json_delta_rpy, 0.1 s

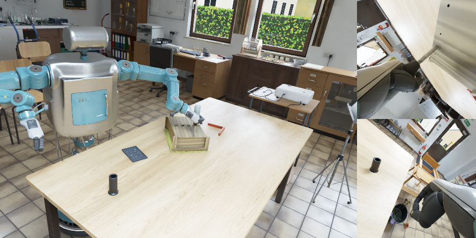R 427 -331 218, 0 1 -100, 100 1 0, 0, tips 18 40 105, 19 51 108, 7 44 66. L 466 570 203, -6 95 -29, -96 3 29, 0, tips 36 -65 102, 19 -35 74, 6 -35 73. Base. Camera 1502 -504 841, -70 59 -40, 61 79 10

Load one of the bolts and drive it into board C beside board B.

{}
